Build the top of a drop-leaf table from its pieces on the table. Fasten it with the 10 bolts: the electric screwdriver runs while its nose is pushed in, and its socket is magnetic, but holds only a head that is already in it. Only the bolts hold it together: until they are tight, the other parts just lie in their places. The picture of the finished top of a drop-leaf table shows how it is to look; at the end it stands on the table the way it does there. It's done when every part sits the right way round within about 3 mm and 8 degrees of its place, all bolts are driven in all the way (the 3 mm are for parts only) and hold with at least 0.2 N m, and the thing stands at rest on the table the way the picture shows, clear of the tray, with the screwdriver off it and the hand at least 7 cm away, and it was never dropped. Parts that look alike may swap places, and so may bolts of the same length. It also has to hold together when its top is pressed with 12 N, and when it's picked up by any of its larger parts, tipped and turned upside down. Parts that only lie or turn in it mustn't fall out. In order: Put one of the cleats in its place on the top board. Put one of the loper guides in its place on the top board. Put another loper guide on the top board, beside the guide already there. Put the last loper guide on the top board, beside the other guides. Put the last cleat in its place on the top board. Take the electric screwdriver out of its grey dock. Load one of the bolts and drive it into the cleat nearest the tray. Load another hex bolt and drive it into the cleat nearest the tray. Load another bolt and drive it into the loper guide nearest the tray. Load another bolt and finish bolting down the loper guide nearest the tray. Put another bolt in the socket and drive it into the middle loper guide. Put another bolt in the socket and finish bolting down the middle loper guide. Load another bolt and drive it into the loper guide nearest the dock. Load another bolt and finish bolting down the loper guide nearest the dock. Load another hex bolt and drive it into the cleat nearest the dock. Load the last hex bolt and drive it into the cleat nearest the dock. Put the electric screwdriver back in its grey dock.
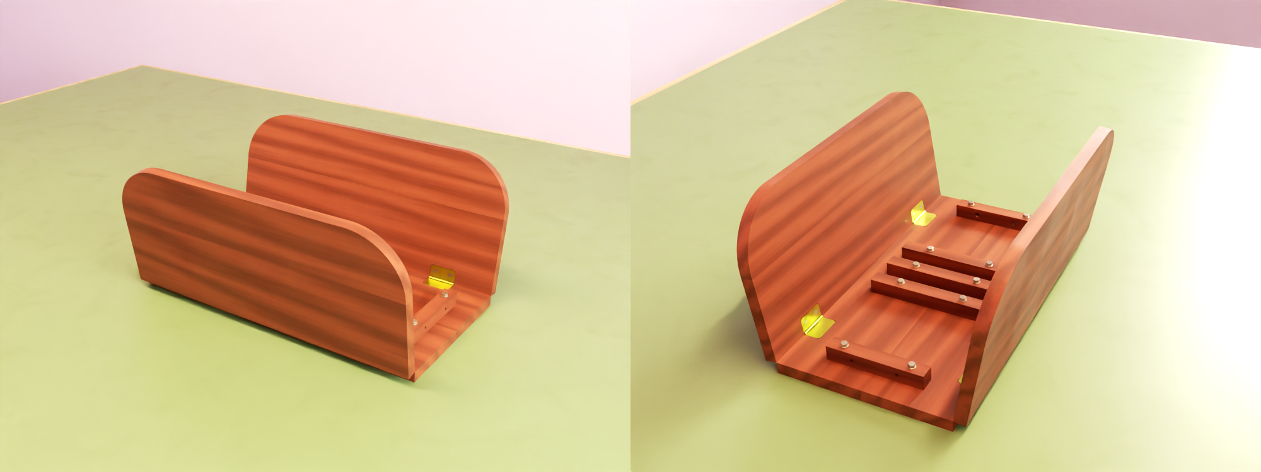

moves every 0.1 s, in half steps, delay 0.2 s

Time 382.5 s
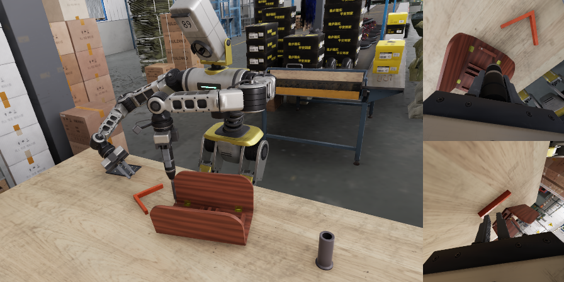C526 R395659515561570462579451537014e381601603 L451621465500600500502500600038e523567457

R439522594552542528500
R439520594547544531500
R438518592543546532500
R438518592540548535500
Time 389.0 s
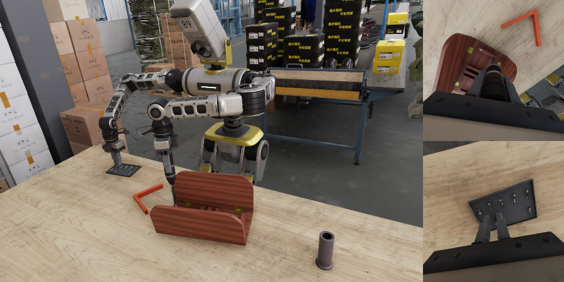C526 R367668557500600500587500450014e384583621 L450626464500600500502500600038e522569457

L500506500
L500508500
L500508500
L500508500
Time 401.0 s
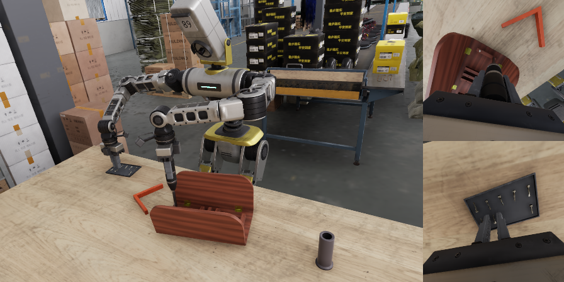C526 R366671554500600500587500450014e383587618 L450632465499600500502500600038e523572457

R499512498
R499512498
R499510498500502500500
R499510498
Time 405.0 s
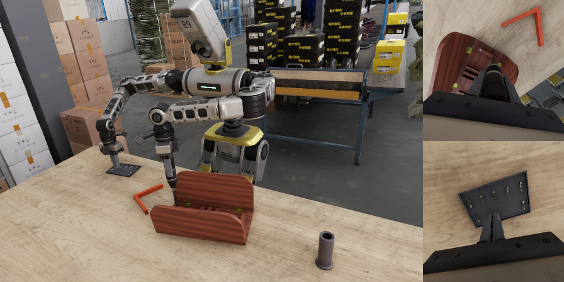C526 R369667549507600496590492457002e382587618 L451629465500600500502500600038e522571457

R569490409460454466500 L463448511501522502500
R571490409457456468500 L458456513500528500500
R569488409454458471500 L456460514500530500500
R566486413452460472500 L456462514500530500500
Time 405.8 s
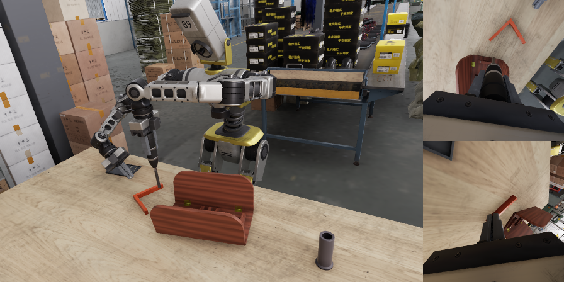C526 R400661508565565461576451544002e382607597 L434608470501600500540500592038e505561466

R565484415439476482500 L475496508500518500500
R564484414437482482500 L489512505
R562482414435486483500 L500516500
R559482418435490483500
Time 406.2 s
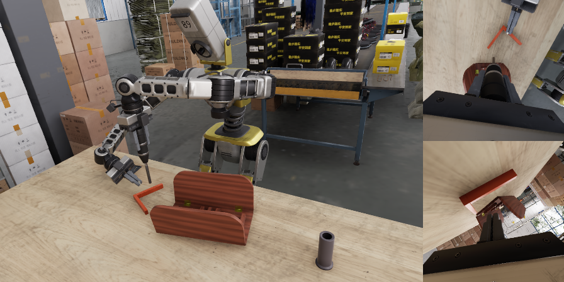C526 R412658492579537452560466572002e387618587 L428606471501600500552500586038e500561470

R550486432445494486500
R538490450459498491500
R520492470476500495500
R507496491491500499500
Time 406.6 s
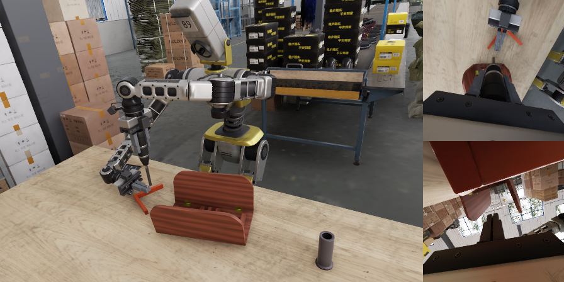C526 R424654475585505448552494585002e399630571 L428608471500600500551500586038e500562470

R500500500
hold
hold
hold
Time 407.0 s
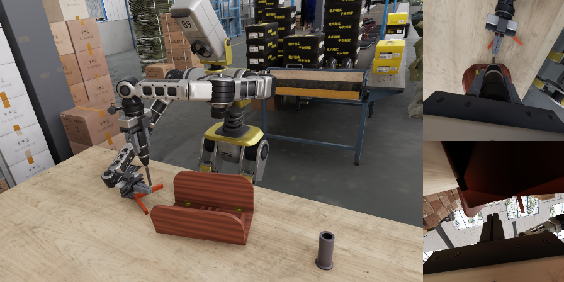C526 R426653473585500448552500585002e403631566 L428608471500600500551500586038e500562470

R500500500
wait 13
R504498498500500500509
R510494494
R515492490
R514488492
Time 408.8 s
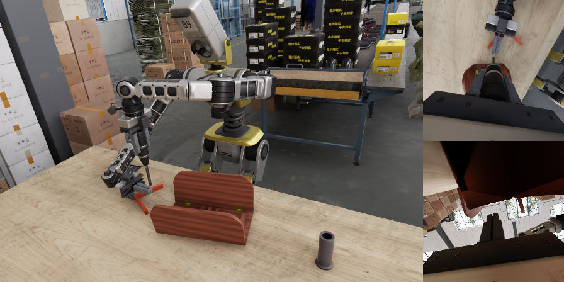C526 R426653473585500448552500585002e403631566 L428608471500600500551500586038e500562470

R510488494
R506490498
R502488499
R500490500
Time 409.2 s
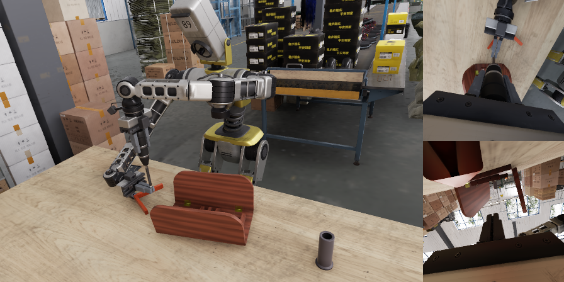C526 R429651471585500448552500585002e403632566 L428608471500600500551500586038e500562470

R500486500
R497476499
R496472500
R497482499497500499500
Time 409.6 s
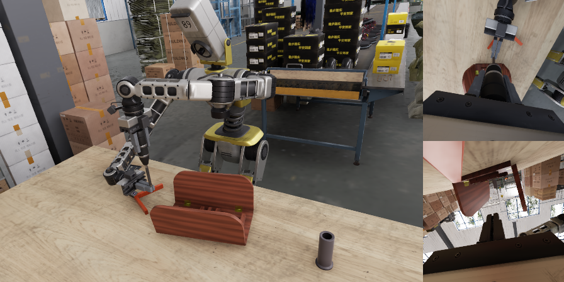C526 R429649471585501448552500585003e402631567 L428608471500600500551500586038e500562470

hold
hold
R502494499
R503504501
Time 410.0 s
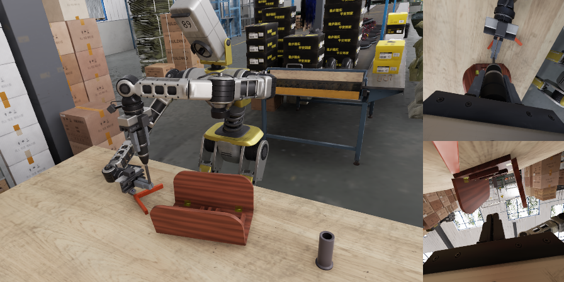C526 R429647471585502448552500585002e401631567 L428607471500600500551500586038e500561470

R503508501
R502506499
R500502500
hold
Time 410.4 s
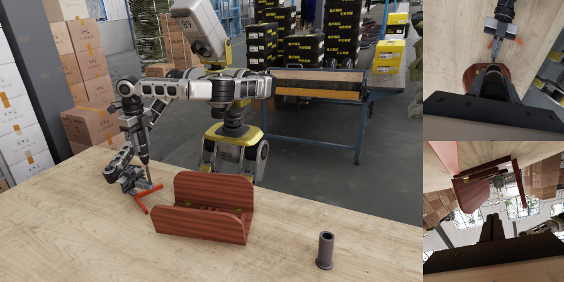C526 R429648471585500448552500585003e402631567 L428607471501600500551500586038e500562470

hold
hold
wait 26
R502500499500500500514
R502500499500500500511
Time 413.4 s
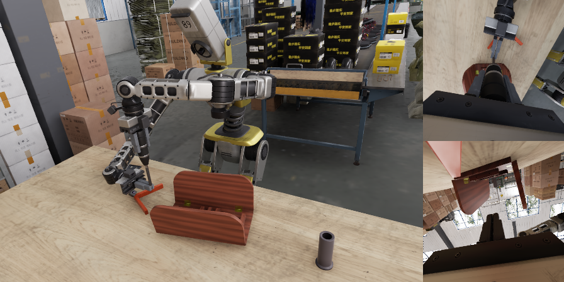C526 R429648471585500448552500585002e402631567 L428608471501600500551500586038e500562470

hold
hold
hold
hold
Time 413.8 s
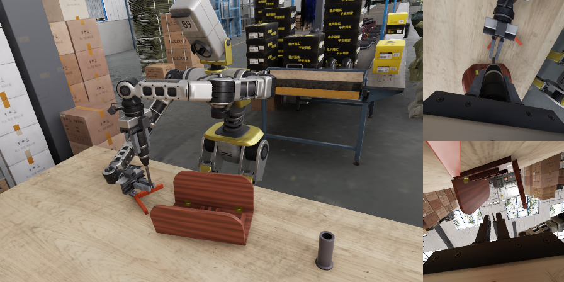C526 R429648471585500448552500585013e402631567 L428608471500600500551500586038e500562470

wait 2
R488500507 L500484500
R469500519 L500464500
R452504537497500510500 L514462492500504500500
R446510554493498525500 L538478476500508500500
R450518568489496543500e457472565 L561498458500510500500
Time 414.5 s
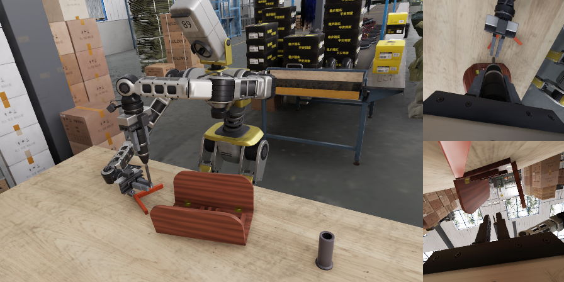C526 R426648472585500448552500585013e401631568 L428605471500600500551500586038e500560471

R455524576485492560500 L572516449500512500500
R458526584484486567500 L575528446500514500500
R458526584485482569500 L575532446500514500500
R458524582485478569500 L577532445502514499500
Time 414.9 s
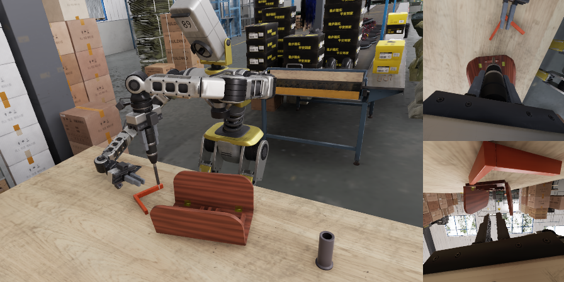C526 R415652486583523449546522586013e392625581 L440604463500600499558500582038e511560463

R456524583487472568500 L576530443502514499500
R454524583489468565500 L577530445500512500500
R453522586493464563500 L575530446500512500500
R452522589497460562500 L561532458500512500500
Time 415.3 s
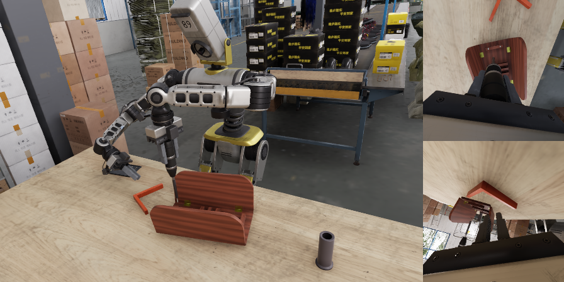C526 R404658507567562459506550586013e385611600 L459613449500600500567500574038e532567455

R452520589501458560500 L535536475
R452520589504454559500 L515528490499502498500
R449518587509452555500 L504512498
R449518587512452551500 L500500500
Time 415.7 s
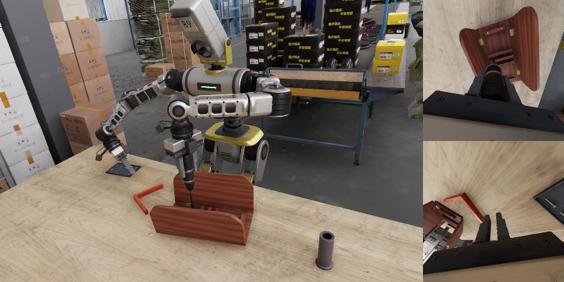C526 R394663526541587474457543579013e383599612 L470621441500600500572500570038e541571454

R450516585515452548500
R458512573517456541500
R468508554514468529500
R481506534509482518500
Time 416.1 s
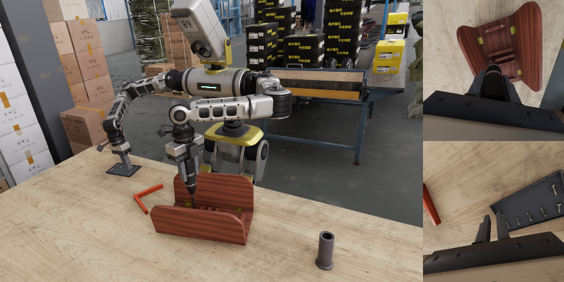C526 R384666543514599491423517562013e383592617 L470622441500600500572500570038e541571454

R493502514505492507500
hold
R500500500
hold
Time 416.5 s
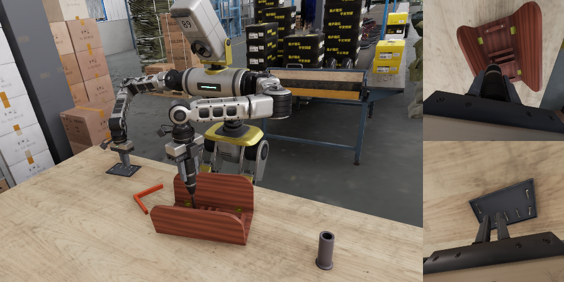C526 R379667551500600499413500548013e384588619 L470621441500600500572500570038e541571454

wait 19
L499502503
L494512507
L492518507
L493514505
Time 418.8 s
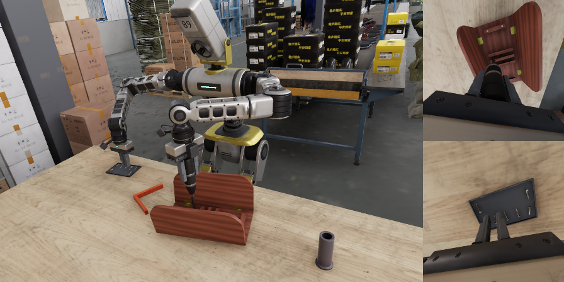C526 R379667551500600500413501549013e384589619 L470622442500600500572500570038e540572454

L497506503
hold
L500498500
hold
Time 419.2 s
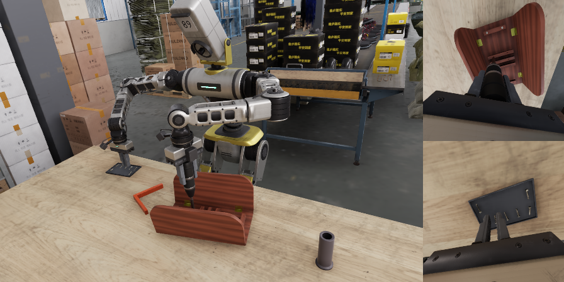C526 R379667551500600500413501549013e384589619 L469625443500600500572500570038e540573454

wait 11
L501498502
L501500502
L501504502
L500504500
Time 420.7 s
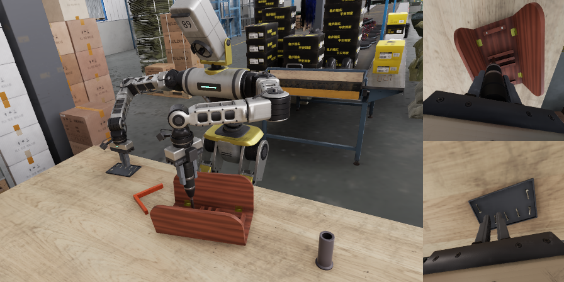C526 R379667551500600500413501549013e384589619 L469626443500600500572500570038e540573454

L500504500
L500504500
L500508500
L500510500e502498499
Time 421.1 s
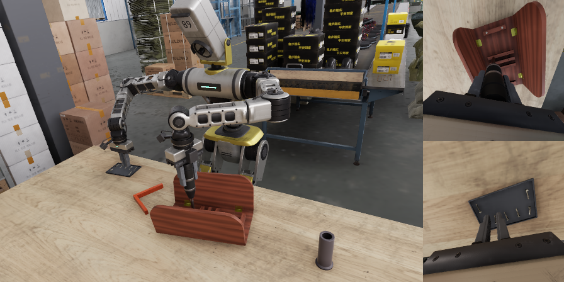C526 R379667551500600500413501549013e384589619 L469627443500600500572500570038e540574453

Re499500498 L500510500
L501506502e503500501
L501504502
hold
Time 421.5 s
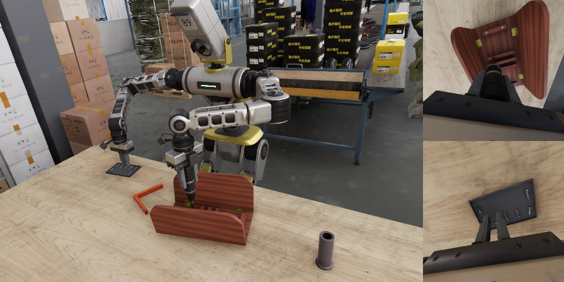C526 R379668551501600500413501548013e384588619 L469630443500600500572500570038e540574453

hold
hold
hold
hold
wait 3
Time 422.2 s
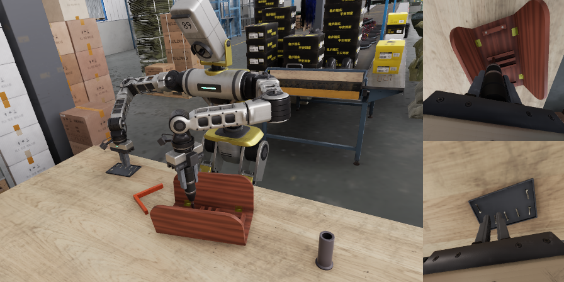C526 R379667551500600500413501549013e384589619 L469630443500600500572500570038e540574454

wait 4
L502502499
L502506499
L503508501
L503508501
L503508501
hold
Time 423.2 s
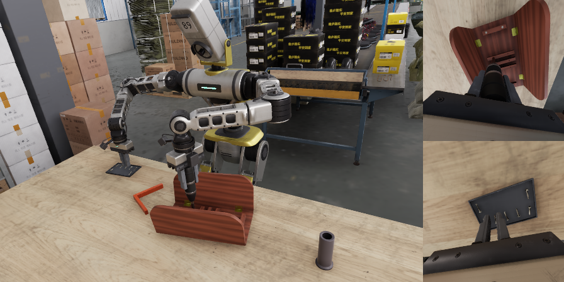C526 R379667551500600500413501549013e384589619 L469630443500600500572500570038e540574453

L501508502
hold
hold
hold
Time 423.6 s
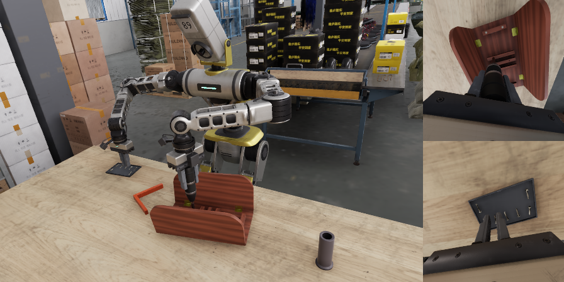C526 R379667551500600500413501549013e384589619 L469630443500600499572501570038e541574453

L502508499e500516500
hold
L502508499
L503508501
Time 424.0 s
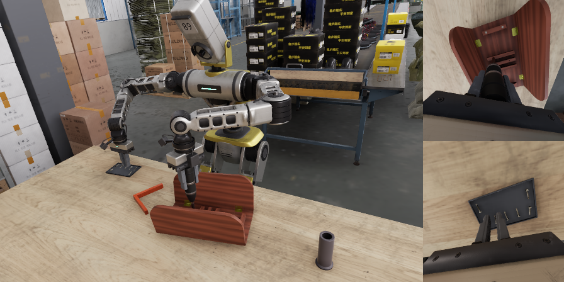C526 R379668551501600500413501548013e384590620 L469631443500600500572501570038e540575453

hold
hold
hold
L500510500
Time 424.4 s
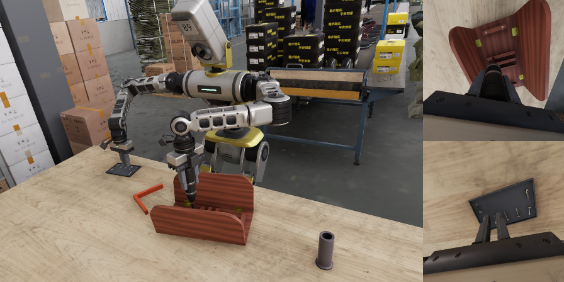C526 R379667551500600500413501549013e384590620 L469631443500600499572501570038e541576453

hold
hold
L503510501
hold
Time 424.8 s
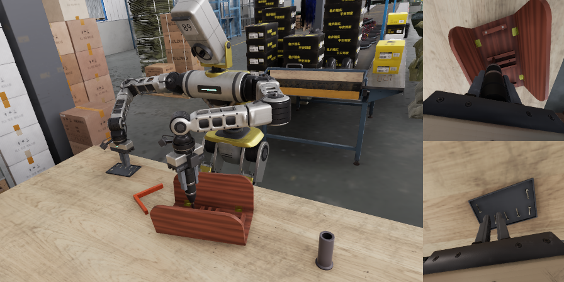C526 R379667551500600500413501549013e384590620 L469631443500600499572500570038e540576453

hold
hold
L502510499
hold
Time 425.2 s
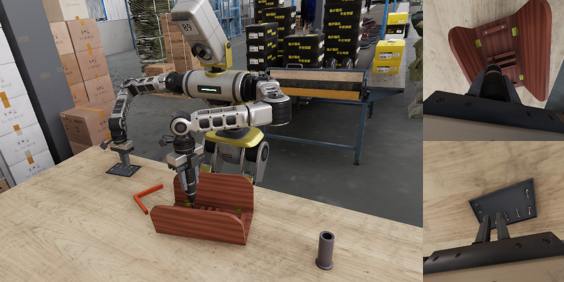C526 R379667551500600500413501549013e384590620 L469631443500600499572501570038e541576453

hold
L501510502
hold
hold
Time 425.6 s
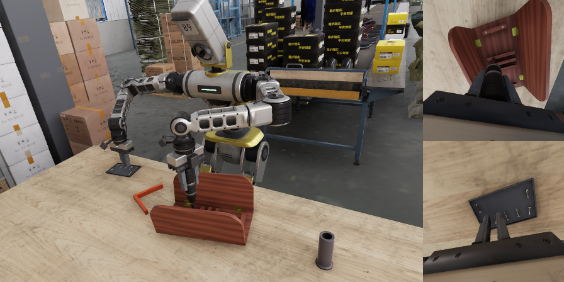C526 R379667551500600500413501549013e384590620 L469631443500600500572501570038e541576453

L502510499
hold
hold
L503510501
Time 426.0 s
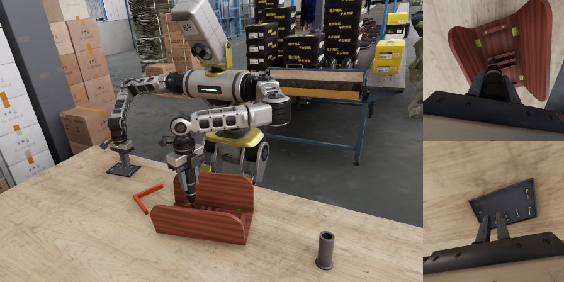C526 R379667551500600500413501549013e384590620 L469631443500600499572501570038e540576453

hold
hold
L502512499
hold
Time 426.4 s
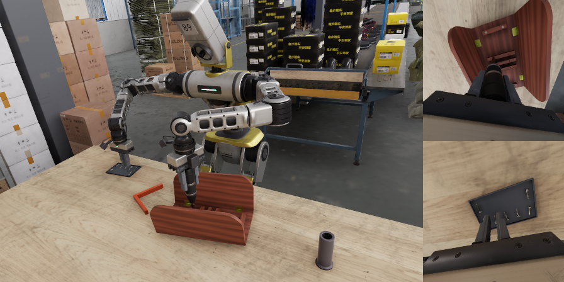C526 R379667551500600500413501549013e384590620 L469632443500600499572501570038e541577453

hold
L501510502
hold
hold
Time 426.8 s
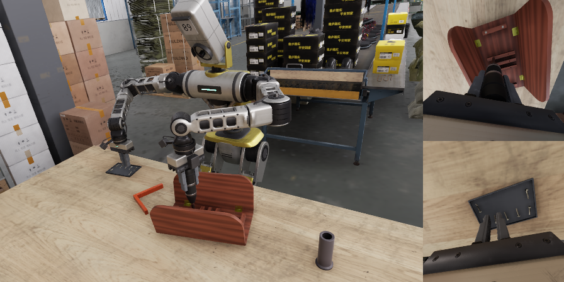C526 R379667551500600500413501549013e384590620 L469632443500600500572501570038e541577453

L502510499
hold
hold
L503510501
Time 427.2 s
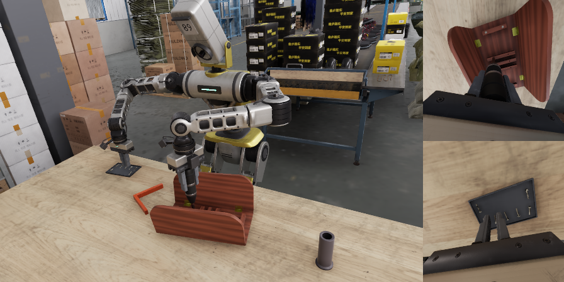C526 R379667551500600500413501549013e384590620 L469632443500600499572501570038e540577453

hold
hold
L500512500
hold
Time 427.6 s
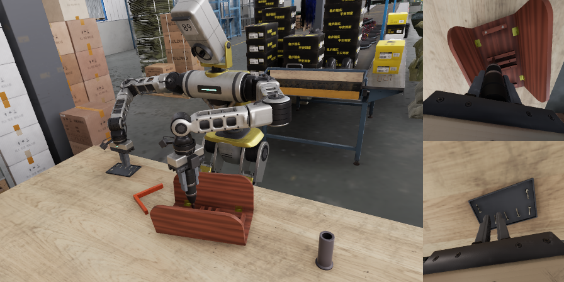C526 R379667551500600500413501549013e384590620 L469632443500600499572501570038e541577453

hold
L503510501
hold
hold
